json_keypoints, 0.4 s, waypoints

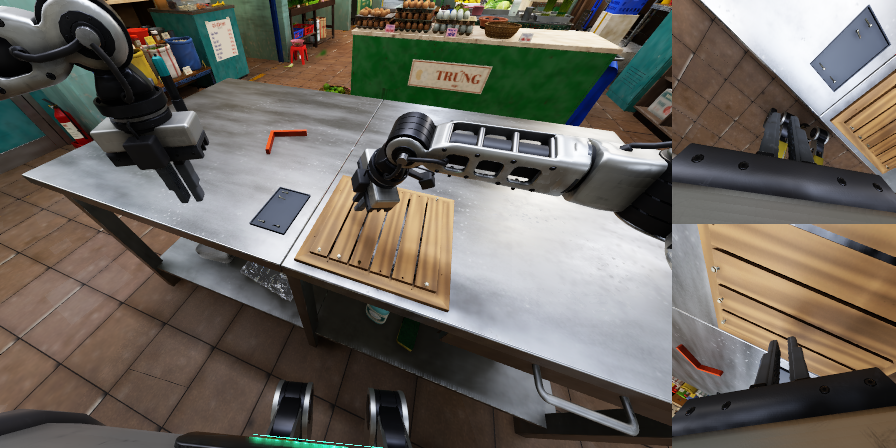R 504 -17 825, 32 29 -90, -90 -21 -39, 12. L 390 270 931, 0 0 -100, 25 -97 0, 12. Base. Head 4 48. Camera 118 6 1182, 66 5 -75, 8 -100 0
{"right": {"points": [465.4, -52.0, 933.3, 518.4, -14.1, 831.2, 489.4, -20.9, 818.8]}, "left": {"points": [390.1, 270.1, 1051.3, 393.7, 254.0, 931.4, 385.6, 285.1, 931.3]}, "base": [0.0, 0.0, 0.000], "head": [0.077, 0.844]}

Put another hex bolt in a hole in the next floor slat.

{"right": {"points": [453.6, 4.1, 920.0, 496.9, 66.3, 825.6, 465.6, 70.3, 819.3]}, "left": {"points": [390.7, 269.2, 1050.9, 394.2, 253.1, 931.0, 386.1, 284.1, 930.9]}, "head": [0.074, 0.844]}
